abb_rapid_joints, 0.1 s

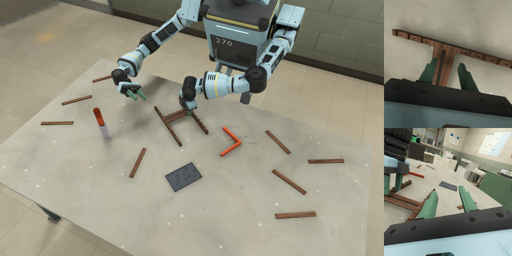R joints 49 47 -22 72 142 -64 57, 577 -316 165, 42 91 0, 79 -36 50, 46. L joints 100 -3 -99 72 -92 72 -140, 453 -111 48, -10 -15 -98, 56 81 -18, 46. Torso joints 429. Base. Camera 1371 359 1118, -58 -28 -76, -43 90 0
T_ROB_R: MoveAbsJ [49.4,46.8,-22.0,71.6,142.1,-64.2,56.6], vmax, fine, tool0;
T_ROB_R: g_MoveTo 45.9;
T_ROB_L: MoveAbsJ [100.4,-3.1,-98.6,71.5,-92.5,71.9,-140.1], vmax, fine, tool0;
T_ROB_L: g_MoveTo 45.9;
Set_torso [428.9];
Set_base [0.0,0.0,0.0];

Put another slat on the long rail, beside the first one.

T_ROB_R: MoveAbsJ [49.4,46.7,-21.9,71.5,142.1,-64.3,56.4], vmax, fine, tool0;
T_ROB_L: MoveAbsJ [103.8,-4.6,-97.8,71.6,-91.8,75.2,-138.4], vmax, fine, tool0;
